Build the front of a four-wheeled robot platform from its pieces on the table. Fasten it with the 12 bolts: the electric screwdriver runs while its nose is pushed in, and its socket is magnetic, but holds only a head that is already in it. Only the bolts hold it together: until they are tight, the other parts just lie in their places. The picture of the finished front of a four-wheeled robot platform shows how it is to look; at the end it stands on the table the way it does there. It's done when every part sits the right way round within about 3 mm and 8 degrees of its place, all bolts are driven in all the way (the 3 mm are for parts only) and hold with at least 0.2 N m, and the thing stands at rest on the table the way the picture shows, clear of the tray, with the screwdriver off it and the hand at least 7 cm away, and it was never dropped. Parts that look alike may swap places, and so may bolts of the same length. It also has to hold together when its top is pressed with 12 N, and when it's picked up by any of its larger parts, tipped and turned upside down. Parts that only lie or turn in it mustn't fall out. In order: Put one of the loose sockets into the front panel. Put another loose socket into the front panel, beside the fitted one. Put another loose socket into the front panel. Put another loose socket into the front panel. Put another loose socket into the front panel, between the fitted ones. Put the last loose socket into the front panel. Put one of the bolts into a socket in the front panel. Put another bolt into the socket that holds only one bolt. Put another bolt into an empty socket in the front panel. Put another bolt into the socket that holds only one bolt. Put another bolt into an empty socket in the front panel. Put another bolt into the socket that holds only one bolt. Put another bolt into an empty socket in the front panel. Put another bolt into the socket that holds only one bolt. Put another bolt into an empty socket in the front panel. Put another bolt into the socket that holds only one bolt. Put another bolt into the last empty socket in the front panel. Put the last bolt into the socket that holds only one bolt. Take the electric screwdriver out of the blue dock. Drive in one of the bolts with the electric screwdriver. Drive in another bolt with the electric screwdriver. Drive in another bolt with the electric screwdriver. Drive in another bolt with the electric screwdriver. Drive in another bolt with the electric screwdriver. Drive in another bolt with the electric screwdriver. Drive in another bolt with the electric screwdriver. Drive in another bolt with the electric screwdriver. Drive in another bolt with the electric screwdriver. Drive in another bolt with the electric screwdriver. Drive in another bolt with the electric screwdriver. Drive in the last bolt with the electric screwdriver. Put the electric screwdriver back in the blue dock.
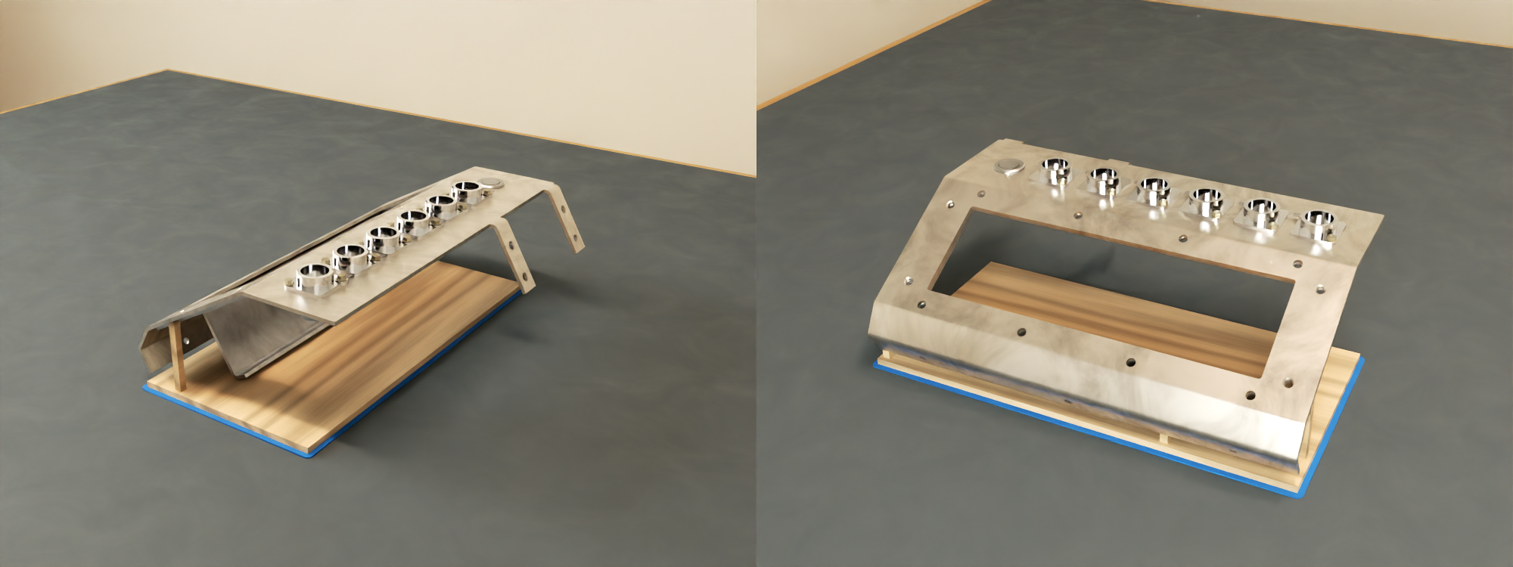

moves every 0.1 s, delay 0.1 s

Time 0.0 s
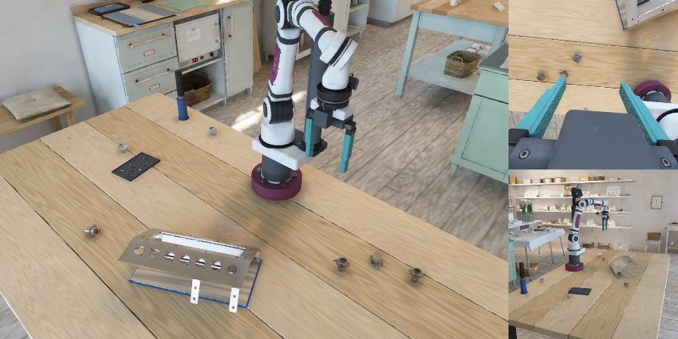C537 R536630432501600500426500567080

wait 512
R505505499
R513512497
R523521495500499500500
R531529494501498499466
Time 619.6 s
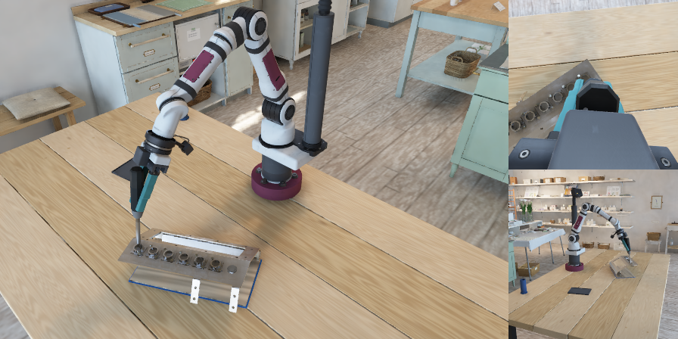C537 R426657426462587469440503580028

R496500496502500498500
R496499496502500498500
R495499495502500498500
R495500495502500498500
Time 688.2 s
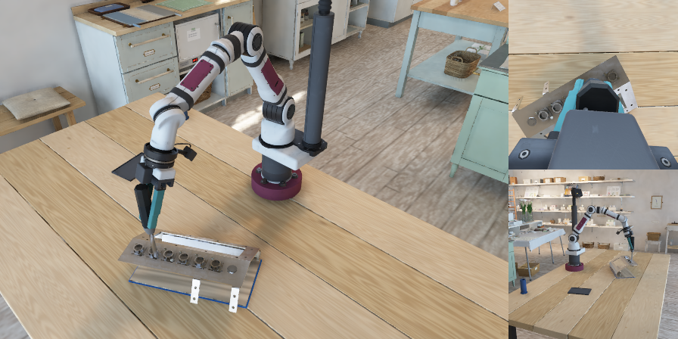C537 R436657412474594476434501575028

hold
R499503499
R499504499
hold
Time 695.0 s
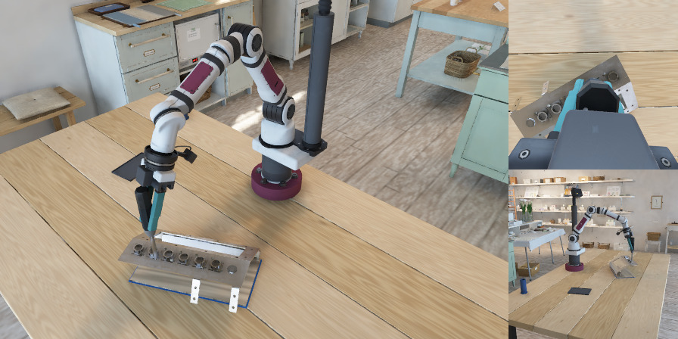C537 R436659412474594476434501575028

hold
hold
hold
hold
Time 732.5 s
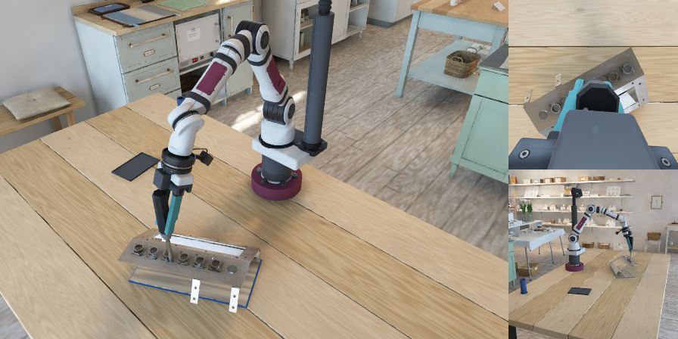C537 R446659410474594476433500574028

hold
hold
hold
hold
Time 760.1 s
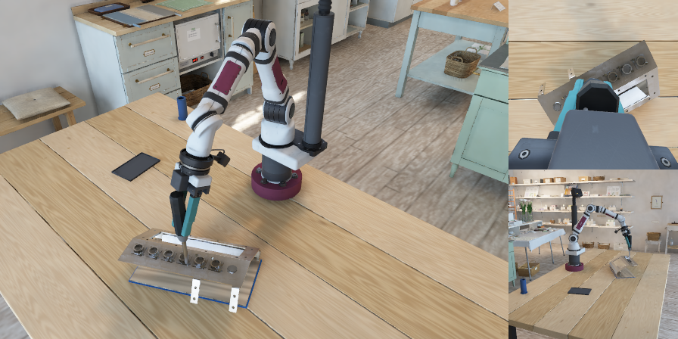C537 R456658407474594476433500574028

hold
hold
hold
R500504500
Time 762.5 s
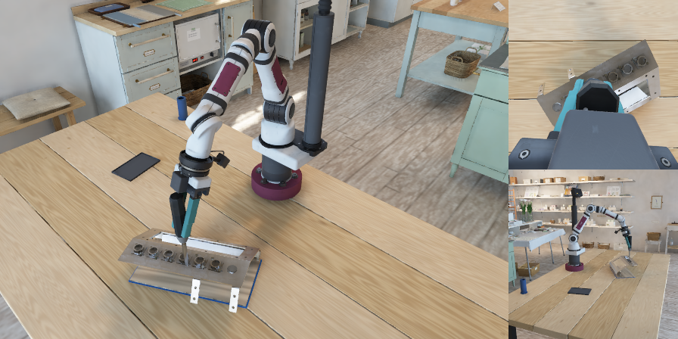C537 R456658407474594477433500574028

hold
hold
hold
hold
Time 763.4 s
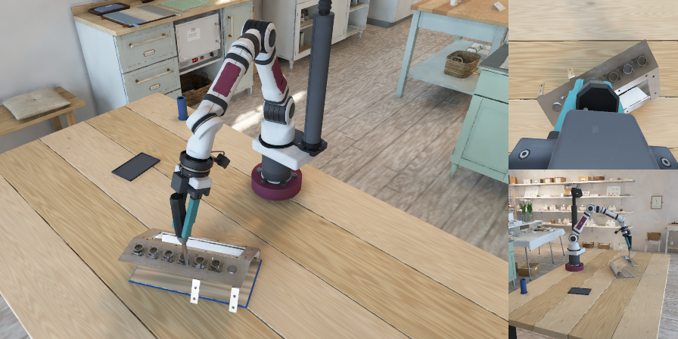C537 R456659407474594477433500574028

hold
hold
hold
hold
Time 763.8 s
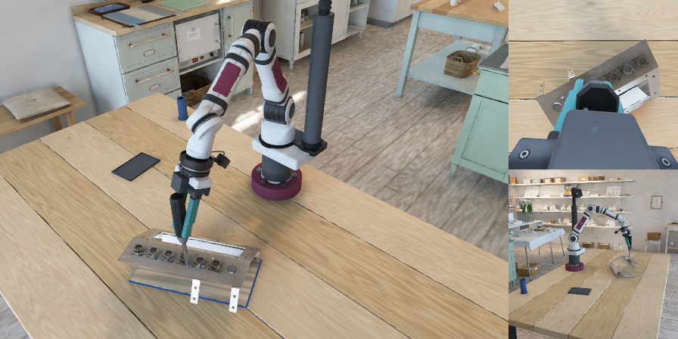C537 R456659407474594477433500574028

hold
hold
hold
hold
hold
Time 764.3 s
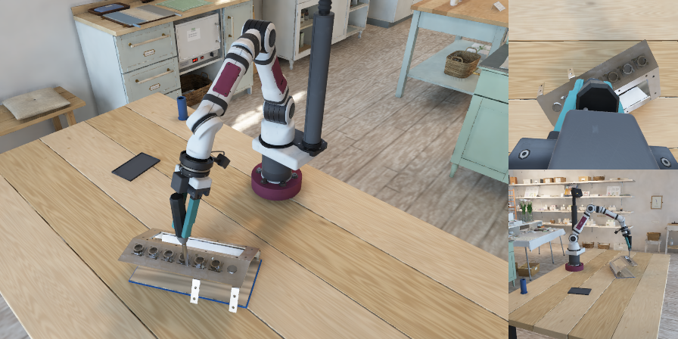C537 R456659407474594477433500574028

hold
hold
hold
hold
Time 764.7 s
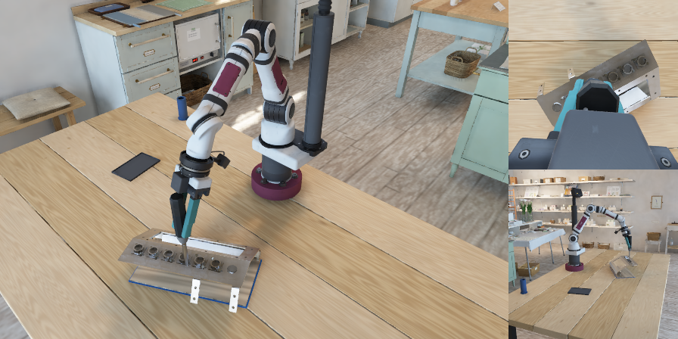C537 R456659407474594477433500574028

hold
hold
hold
hold
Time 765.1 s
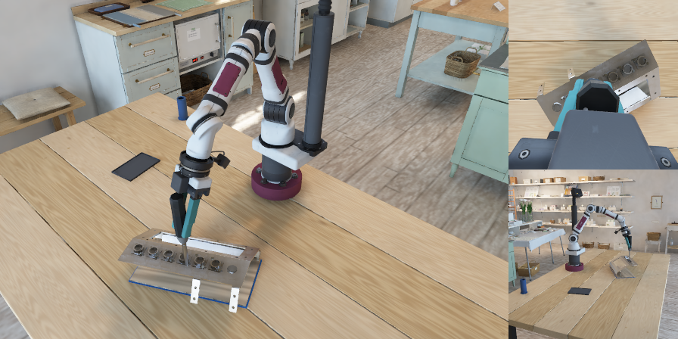C537 R456659407474594477433500574028

hold
hold
hold
hold
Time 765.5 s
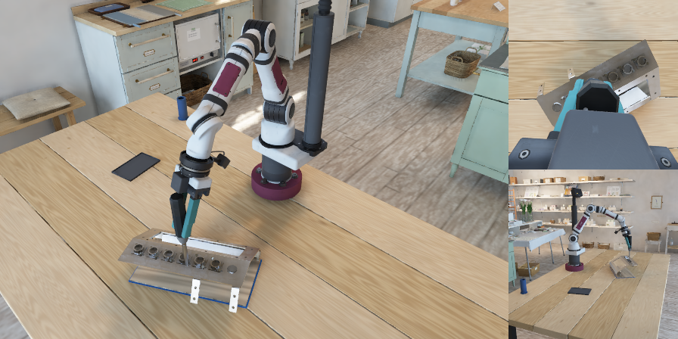C537 R456659407474594477433500574028

hold
hold
hold
hold
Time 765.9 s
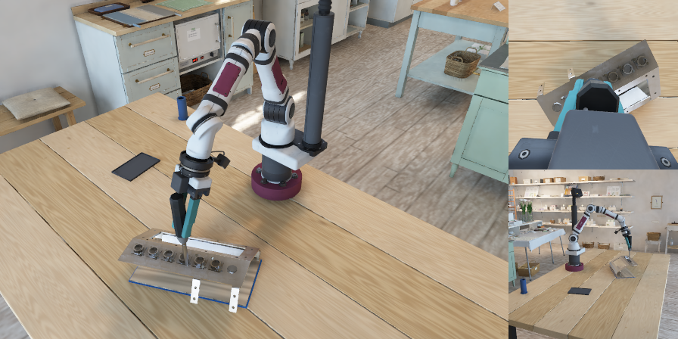C537 R456659407474594477433500574028

hold
hold
hold
hold
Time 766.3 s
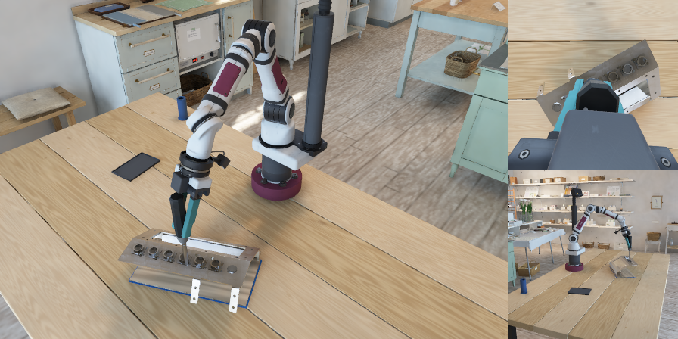C537 R456659407474594477433500574028

hold
hold
hold
hold
hold
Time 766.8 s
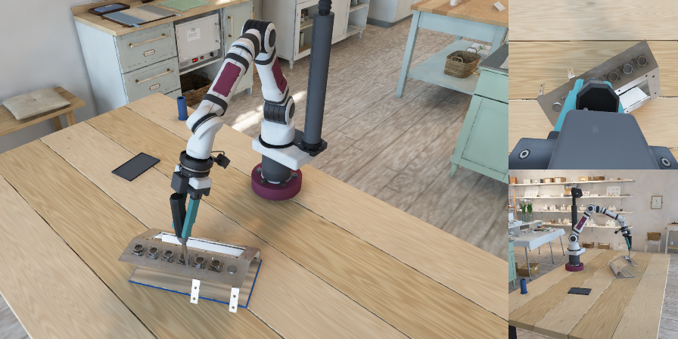C537 R456659407474594477433500574028

hold
hold
hold
hold
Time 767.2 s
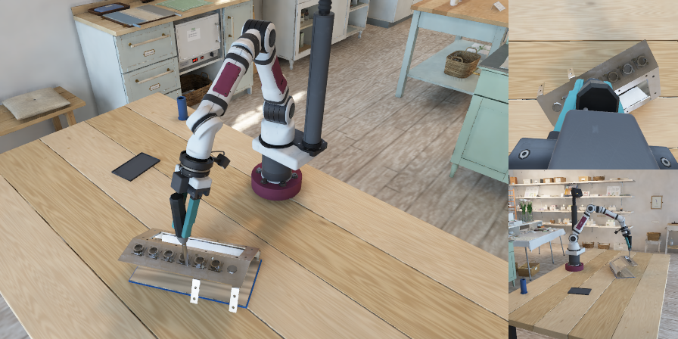C537 R456659407474594477433500574028

hold
hold
hold
hold
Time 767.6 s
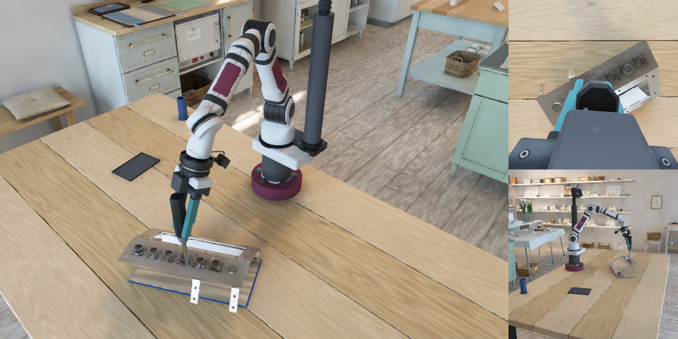C537 R456659407474594477433500574028

hold
hold
hold
hold
hold
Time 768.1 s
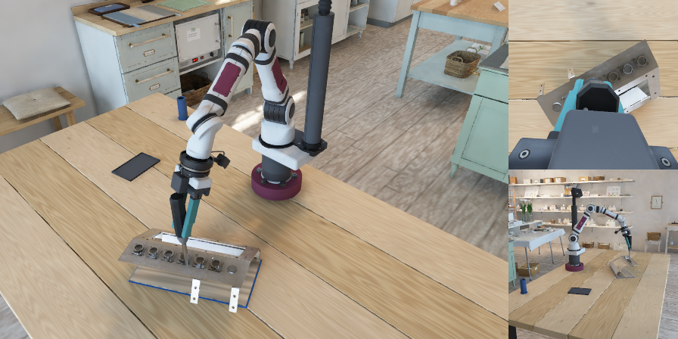C537 R456659407474594477433500574028

hold
hold
hold
hold
hold
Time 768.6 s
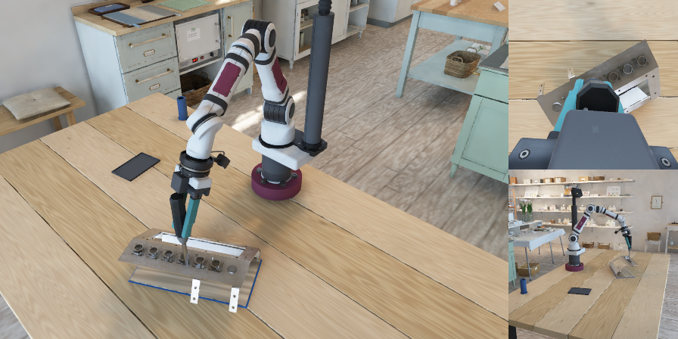C537 R456659407474594477433500574028

hold
hold
hold
hold
hold
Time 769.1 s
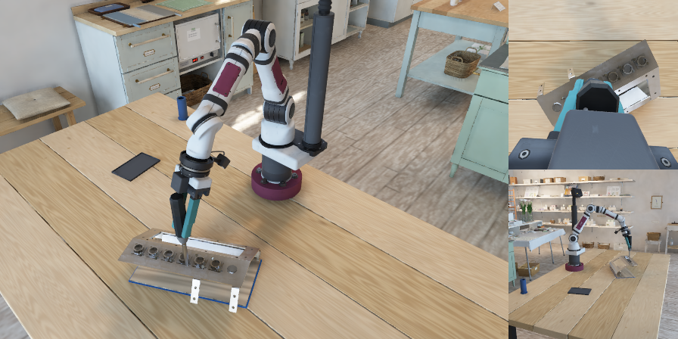C537 R456659407474594477433500574028

hold
hold
hold
hold
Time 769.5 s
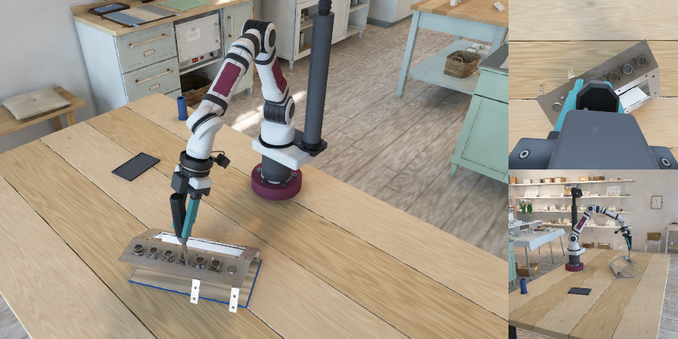C537 R456659407474594477433500574028

hold
hold
hold
hold
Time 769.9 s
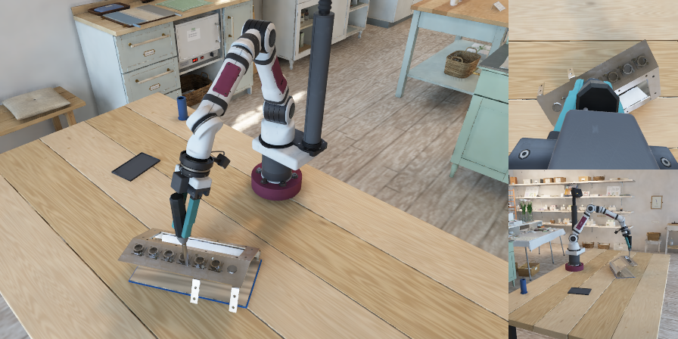C537 R456659407474594477433500574028

hold
hold
hold
hold
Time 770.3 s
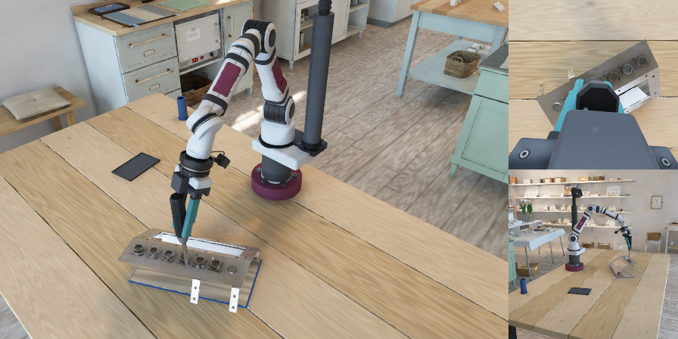C537 R456659407474594477433500574028

hold
hold
hold
hold
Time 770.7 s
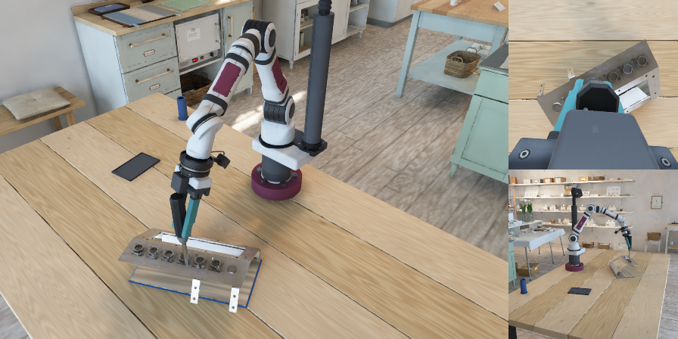C537 R456659407474594477433500574028

hold
hold
hold
hold
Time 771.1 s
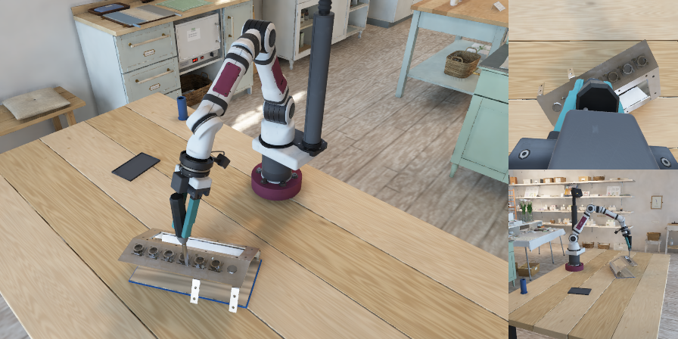C537 R456659407474594477433500574028

hold
hold
hold
hold
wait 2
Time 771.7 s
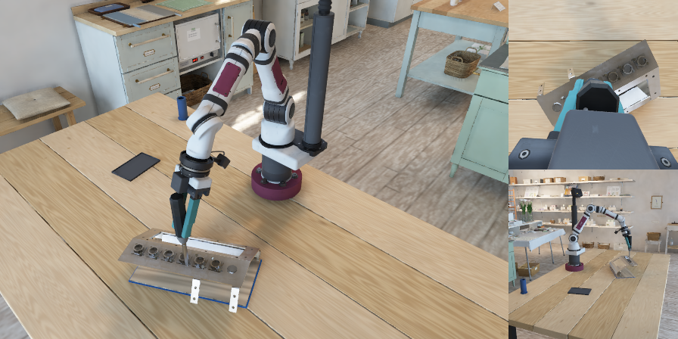C537 R456659407474594477433500574028

hold
hold
hold
hold
hold
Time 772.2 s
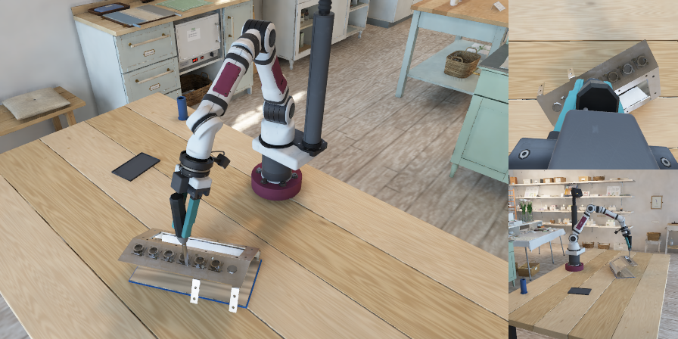C537 R456659407474594477433500574028

hold
hold
hold
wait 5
R500500500
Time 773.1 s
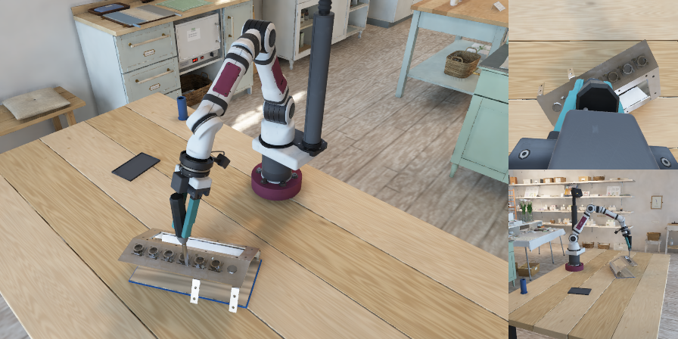C537 R456659407474594477433500574028

R499493500
R499488503498499500500
R501487512493499498500
R503490520490500496500
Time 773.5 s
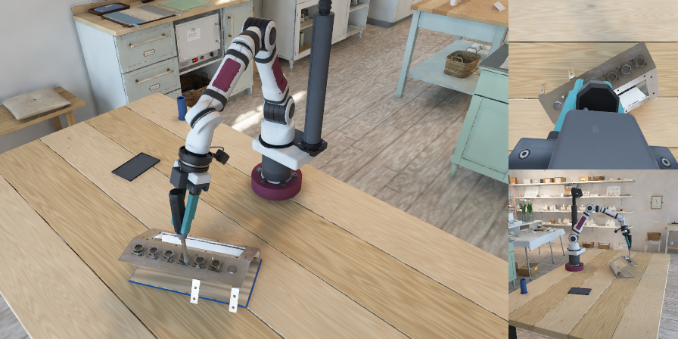C537 R455655409475593472432504574028

R503495522489500495500
R503498520490499495500
R502500516492499496500
R501500512494500497500
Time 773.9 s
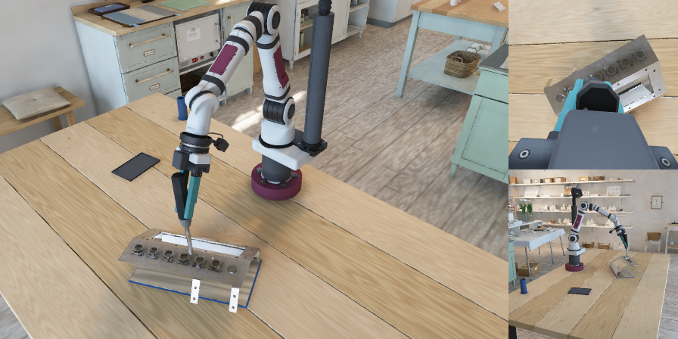C537 R456654417482589458433520571028

R500499510496500498500
R500499509497500499500
R501499508497500499500
R502500507498500499500
